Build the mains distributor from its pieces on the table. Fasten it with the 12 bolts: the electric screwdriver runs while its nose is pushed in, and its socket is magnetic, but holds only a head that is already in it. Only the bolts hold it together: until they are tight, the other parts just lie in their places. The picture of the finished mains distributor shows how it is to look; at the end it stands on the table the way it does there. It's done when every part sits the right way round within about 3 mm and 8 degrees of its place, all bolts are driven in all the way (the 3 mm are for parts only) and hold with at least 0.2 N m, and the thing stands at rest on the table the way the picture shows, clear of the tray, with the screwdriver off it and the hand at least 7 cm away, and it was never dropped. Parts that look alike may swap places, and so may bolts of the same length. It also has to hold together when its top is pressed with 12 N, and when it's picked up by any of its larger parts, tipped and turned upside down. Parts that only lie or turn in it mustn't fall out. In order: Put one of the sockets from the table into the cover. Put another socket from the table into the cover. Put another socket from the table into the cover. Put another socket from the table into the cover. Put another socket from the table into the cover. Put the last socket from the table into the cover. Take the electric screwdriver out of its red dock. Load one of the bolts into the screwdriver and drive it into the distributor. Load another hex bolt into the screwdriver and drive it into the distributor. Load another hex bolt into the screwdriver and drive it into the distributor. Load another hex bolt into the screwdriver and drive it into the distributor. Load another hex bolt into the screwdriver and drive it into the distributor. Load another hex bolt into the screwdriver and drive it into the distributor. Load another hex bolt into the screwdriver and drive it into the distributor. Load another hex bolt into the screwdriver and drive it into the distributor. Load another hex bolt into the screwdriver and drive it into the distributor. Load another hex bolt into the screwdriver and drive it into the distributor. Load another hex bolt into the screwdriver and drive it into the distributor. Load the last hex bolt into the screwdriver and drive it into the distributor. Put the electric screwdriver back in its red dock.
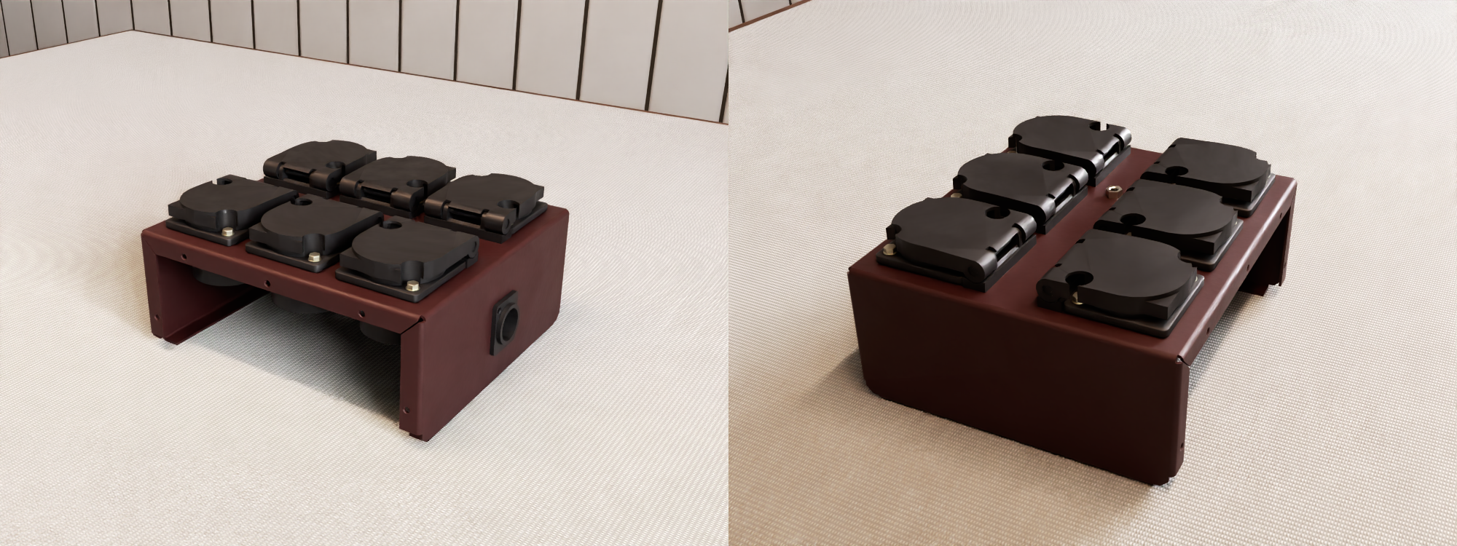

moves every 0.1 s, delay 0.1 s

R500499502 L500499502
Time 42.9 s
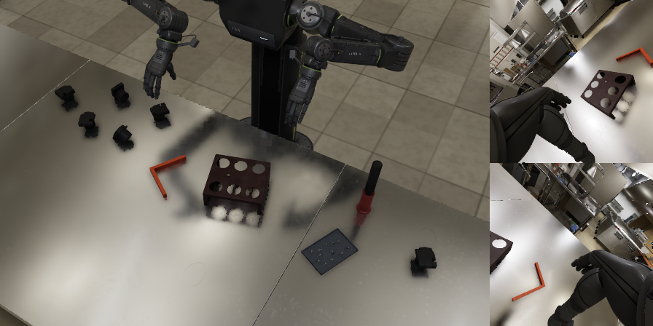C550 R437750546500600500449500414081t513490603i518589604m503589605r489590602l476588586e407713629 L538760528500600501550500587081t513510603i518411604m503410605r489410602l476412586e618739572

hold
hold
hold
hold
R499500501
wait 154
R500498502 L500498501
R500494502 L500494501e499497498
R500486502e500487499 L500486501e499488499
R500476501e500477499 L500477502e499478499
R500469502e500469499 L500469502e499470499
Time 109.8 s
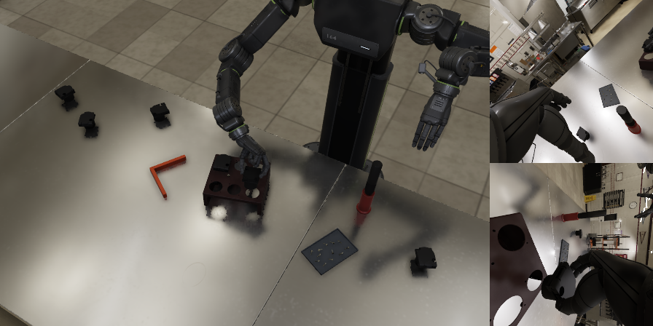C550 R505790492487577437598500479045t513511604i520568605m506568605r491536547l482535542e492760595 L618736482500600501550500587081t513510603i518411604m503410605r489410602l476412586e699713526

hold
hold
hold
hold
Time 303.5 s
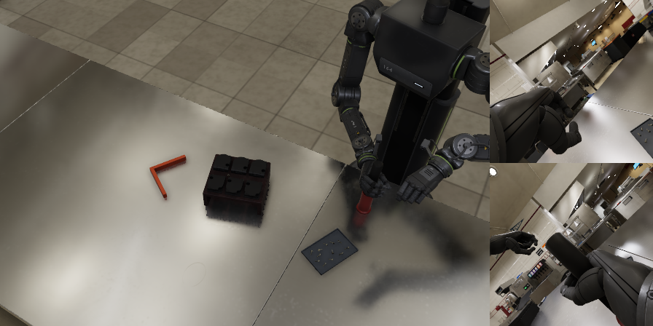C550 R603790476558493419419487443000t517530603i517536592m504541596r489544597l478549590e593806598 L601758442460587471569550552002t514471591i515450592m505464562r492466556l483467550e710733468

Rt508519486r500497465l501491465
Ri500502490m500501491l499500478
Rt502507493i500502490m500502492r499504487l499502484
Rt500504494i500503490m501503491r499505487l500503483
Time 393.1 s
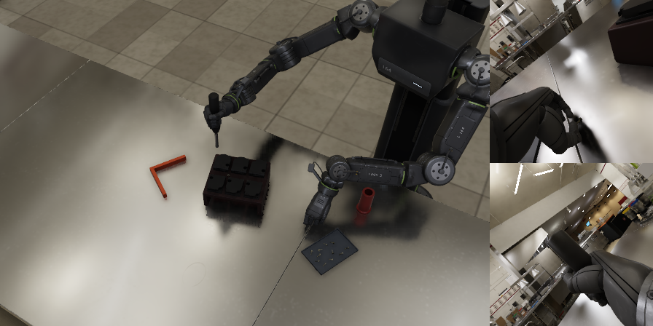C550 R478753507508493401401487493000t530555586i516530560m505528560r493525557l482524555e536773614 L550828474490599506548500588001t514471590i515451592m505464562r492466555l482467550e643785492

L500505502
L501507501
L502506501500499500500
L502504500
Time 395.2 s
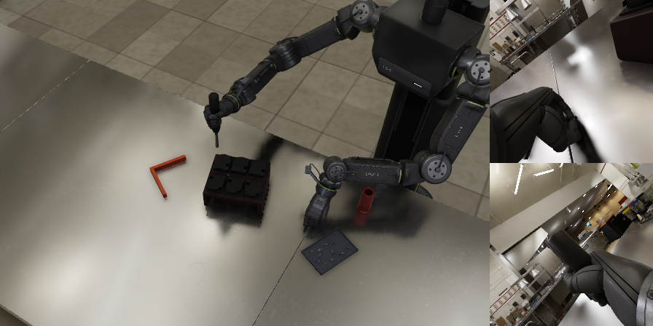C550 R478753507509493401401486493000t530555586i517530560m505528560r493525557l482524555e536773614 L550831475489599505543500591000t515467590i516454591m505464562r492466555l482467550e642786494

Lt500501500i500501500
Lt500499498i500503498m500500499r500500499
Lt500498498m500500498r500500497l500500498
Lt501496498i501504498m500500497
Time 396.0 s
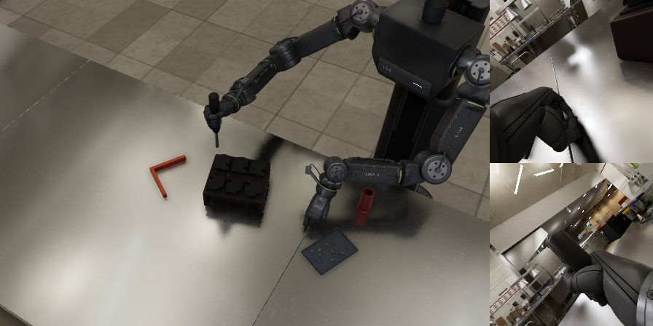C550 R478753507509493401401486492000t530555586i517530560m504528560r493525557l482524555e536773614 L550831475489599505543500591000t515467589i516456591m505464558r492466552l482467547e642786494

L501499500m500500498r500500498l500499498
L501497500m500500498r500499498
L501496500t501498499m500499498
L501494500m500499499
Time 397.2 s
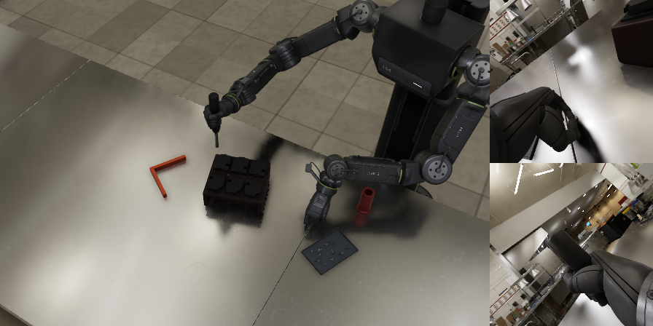C550 R478753507509493401401487492000t530555586i516530560m505528560r493525557l482524555e536773614 L550828475489599505543500590000t515466590i516456591m506463556r492465550l482466545e642785493

Li501502499
Lm500500501
Rr498512486
Li500503499
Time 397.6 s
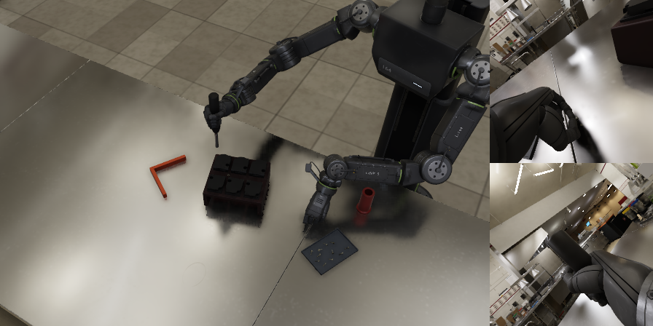C550 R478753507509493401401486492000t530555586i516530560m505528560r493525557l482524555e536773614 L550828475489599505543500590000t515466590i516456592m506463557r492465550l482466545e642785494

hold
hold
Lt500498499
hold
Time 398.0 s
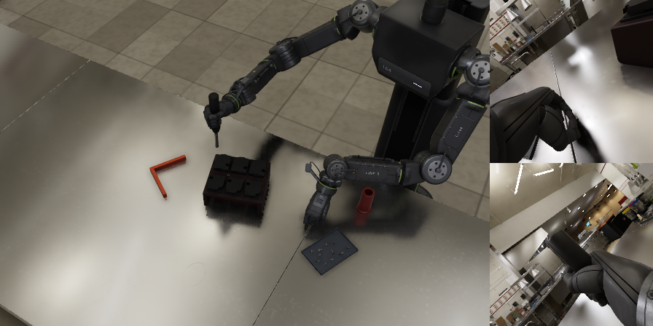C550 R478753507509493401401486492000t530555586i516530560m505528560r492525557l482524555e536773614 L550828475489599506543500590000t515466590i516456592m506463557r492465550l482466545e642785494

Rl498510483
hold
Rm501509488
hold
Rl499511483
hold
Ll500500501
Rm500509488r499512485
hold
Rm499508487
hold
Rl499511483
hold
hold
hold
Ri502507485
hold
hold
hold
Rm500509488
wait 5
L502494499500500501500
L503486499501499502500
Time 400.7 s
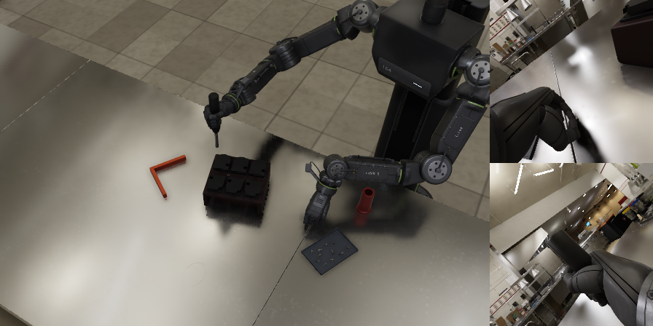C550 R478753507509493401401486492000t530555586i517530560m505528560r493525557l482524555e536773614 L550828475489599506543500590000t515466590i516456592m506463557r492465550l482466546e642785494

L505483498504499506500
L507486497508497511500
L508490496511496515500
L509492495513496518500e526508494
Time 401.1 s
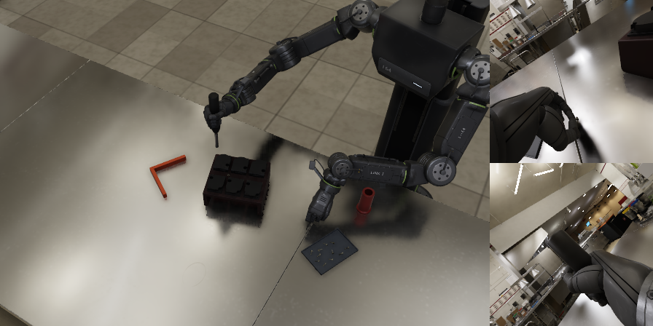C550 R478753507509493401401486492000t530555586i517530560m505528560r493525557l482524555e536773614 L551824474481598510541498591000t515466590i516456592m506463557r492465550l482466546e645786492

L510492496513496519500
L511493495513495519500
L510493496514495519500
L510492495514495520500
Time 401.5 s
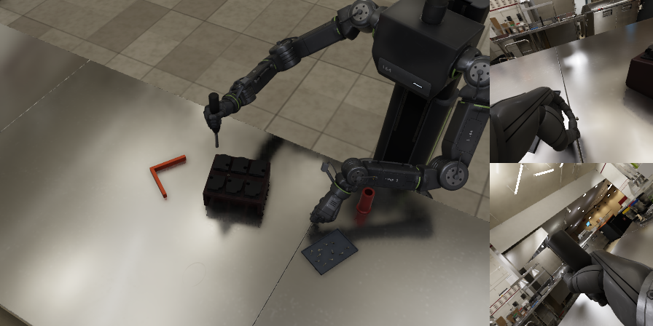C550 R478753507509493401401486492000t530555586i517530560m505528560r493525557l482524555e536773614 L553821473460589523537493593000t515466590i516456592m506463557r492465550l482466546e654789491

L509492496514495520500
L510493495514495520500
L509494496513495519500
L509494496512496518500
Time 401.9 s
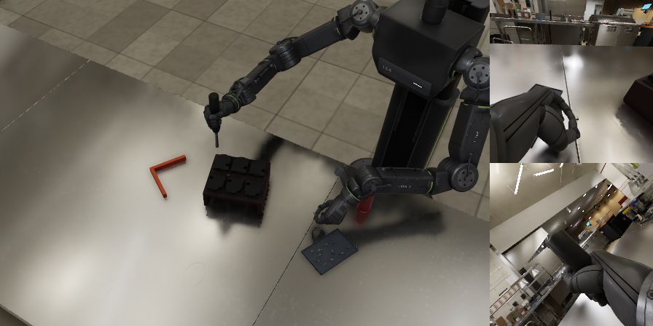C550 R478753507509493401401486492000t530555586i517530560m505528560r493525557l482524555e536773614 L555818472440573533534485593000t515466590i516456592m506463557r492465550l482466546e663792492

L508495497510497515500
L506496498508497511500
Ri501507485 L504497498505498507500
L503498499
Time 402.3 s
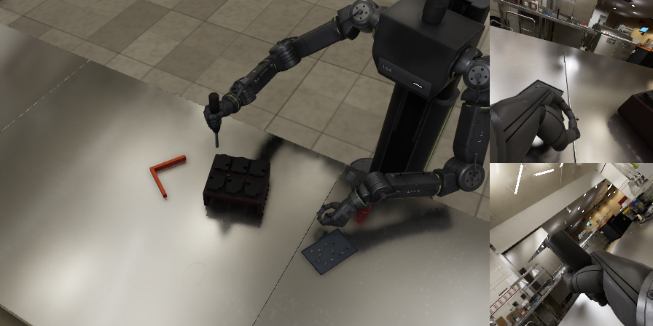C550 R478753507509493401401486492000t530555586i517530560m505528560r493525557l482524555e536773614 L557816471428558538533480592000t515466590i516456592m506463557r492465550l482466546e669795494

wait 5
Rm500508487
hold
hold
hold
R502499500
R505501495500500497500 Lt501498499
R510504489500500493500
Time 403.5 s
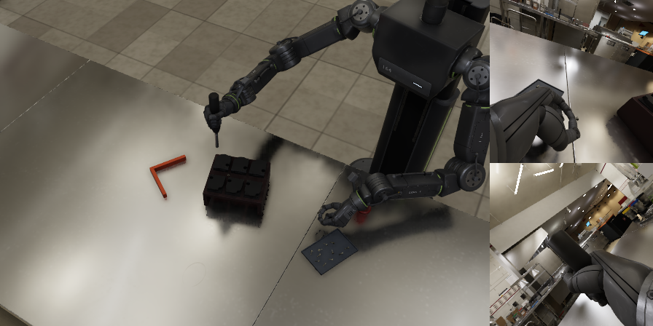C550 R478753507509493401401486492000t530555586i516530560m505528560r493525557l482524555e536773614 L557816471427556539533480592000t515466590i516456592m506463557r492465550l482466546e670795495

R518507480499500488500e503504486
R524510473498500483500e505508481
R530513466497500480500
R534515462496500477500
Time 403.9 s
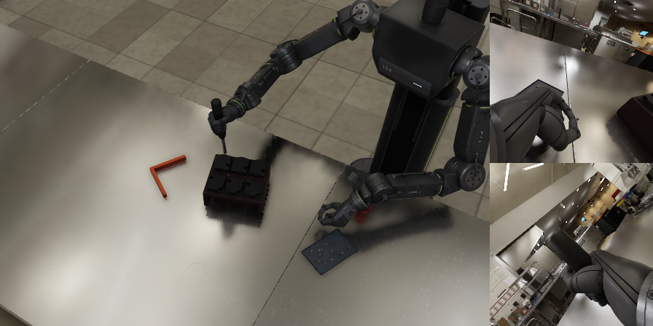C550 R482756501508490401400498493000t530555586i516530560m505528560r493525557l482524555e538774611 L557816471427556539533480592000t515466590i516456592m506463557r492465550l482466546e670795495

R536515460496500476500 Lt500498499
R536514460496500476500
R535512460497500476500
R535511461497500476500e528514457
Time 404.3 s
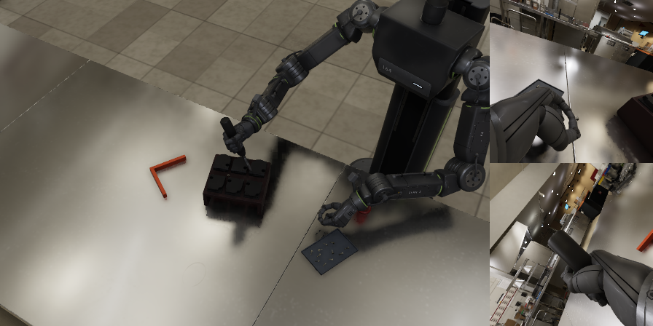C550 R493761488504483401403524492000t530555586i516530560m505528560r493525557l482524555e543781600 L557816471427556539533480592000t515466590i516456592m506463557r492465550l482466546e670795495

R535509460497500476500m500509488
R536508460496500476500
R533511463497500478500e527504461
R529516468497500480500t497508495
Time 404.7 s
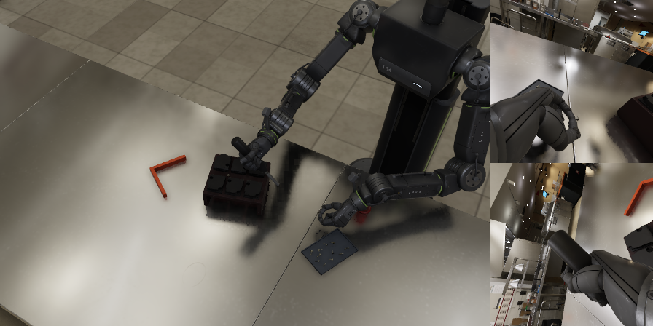C550 R504765475499478402414550490000t530555586i516530560m505528560r493525556l482524555e553785586 L557816471427556539533480592000t515466590i516456592m506463557r492465550l482466546e670795495

R520519479498500486500
R511520490i502507486l498510483
R504514498
hold
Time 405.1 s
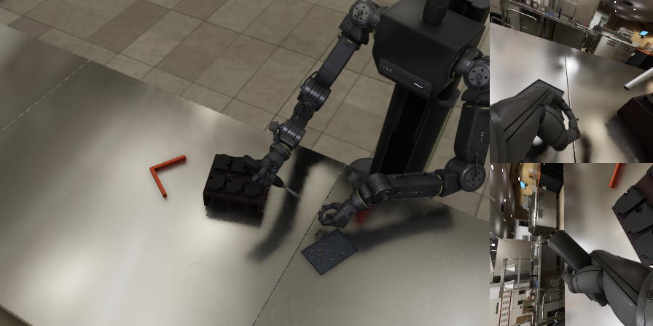C550 R512771466495475403424564488000t529555586i516530560m505528560r493525556l482524555e561787577 L557816471427556539533479592000t515466590i516456592m506463557r492465550l482466546e670795495

R501501501t498507495
hold
Rl499511483
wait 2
Rt499507496
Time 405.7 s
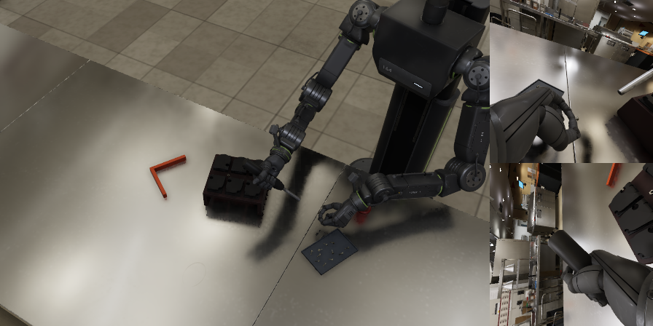C550 R512773466495476403425565488000t530555586i517530560m505528560r493525556l482524555e561787577 L557816471427556539533480592000t515466590i516456592m506463557r492465550l482466546e670795495

hold
Rm499509488
Rl499511483
Rr498512486
hold
hold
Rm500509488
hold
Rr499512486
hold
hold
Li500502498
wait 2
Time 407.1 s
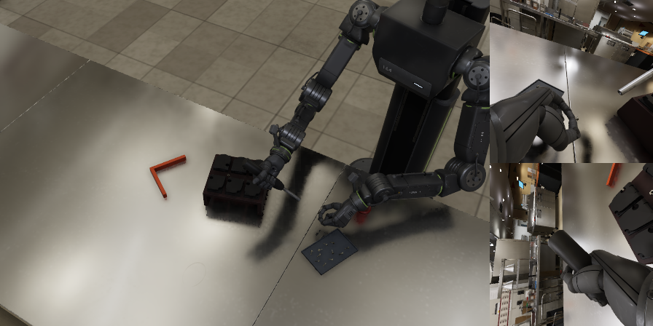C550 R512773466495476403425564488000t530555586i517530560m504528560r493525556l482524555e561787577 L557816471427556539533480592000t515466590i516456592m506463557r492465550l482466546e670795495

Rt498507495
Ri501507485m500509488
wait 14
Rt498506496
L499498501
L493493503499499501500
L485486504499499502500
L477479506499498503500e477498502
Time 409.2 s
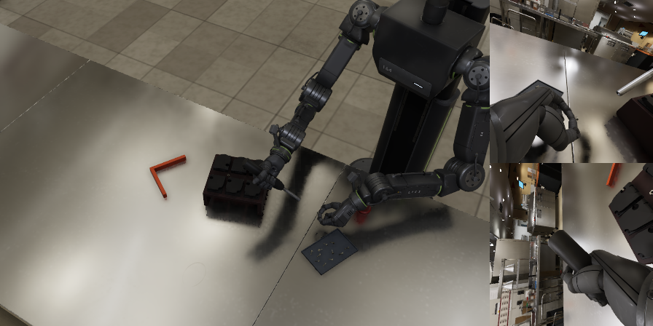C550 R512773466495476403425564488000t530555585i516530560m505528560r493525556l482524555e561787577 L556815471426556538533480592000t515466590i516456591m506463557r492465550l482466546e669795495

L472475508499497503500
L475478508499498503500
Rt498506497 L480482506
L489489504
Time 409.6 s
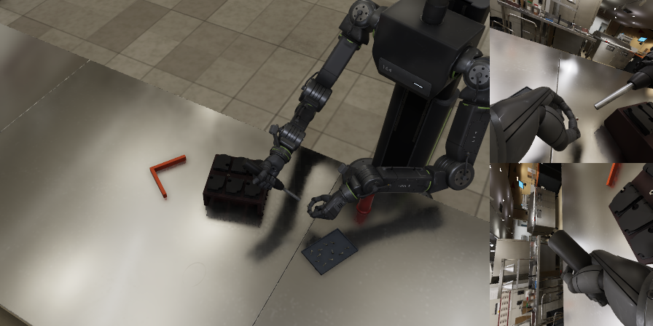C550 R512773466494476403425565488000t530555585i516530560m505528560r493525556l482524555e561787577 L547808473424554536531482593000t515466590i516456591m506463557r492465550l482466546e662795496

Ri502507486 L495493502
L498496501
hold
hold
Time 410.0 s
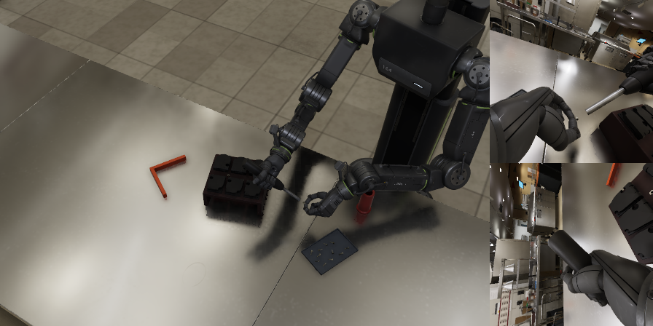C550 R512773466495476403425565488000t530555586i517530560m505528560r493525556l482524555e561787577 L545806473423553536531482593000t515466590i516456591m506463557r492465550l482466546e658794496

hold
hold
hold
Rt498507495m500509489
hold
hold
hold
hold
Rm500509488
hold
hold
Rt498506496
hold
Ri501507486
hold
hold
Rl498510483
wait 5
Rl499511483
hold
hold
Rl499511483
hold
hold
hold
Lt499498499
hold
Rm499508487
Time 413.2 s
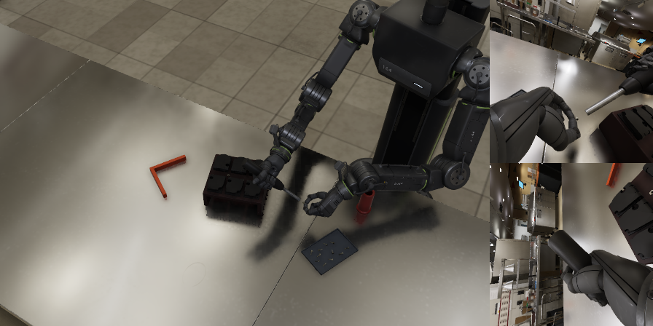C550 R512773466495476403425565488000t530555585i516530560m505529560r493525557l482524555e561787577 L545806473423553536531482593000t515466590i516456591m506463557r492465550l482466546e658794496

hold
hold
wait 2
Rm500509488
Lt500499499
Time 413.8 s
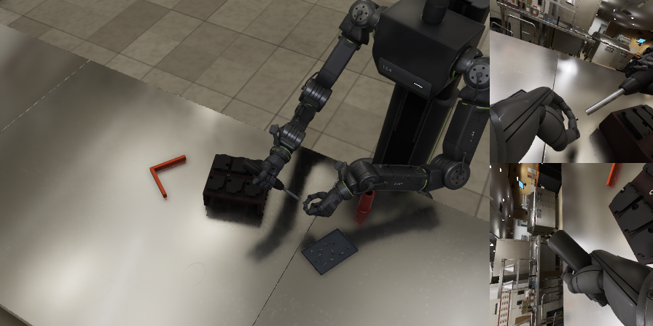C550 R512773466495476403425565488000t530555585i516530560m504528560r493525556l482524555e561787577 L545806473423553536531482593000t514466590i516456592m506463557r492465550l482466546e658794496

hold
hold
Lt501498499
Ri502507485
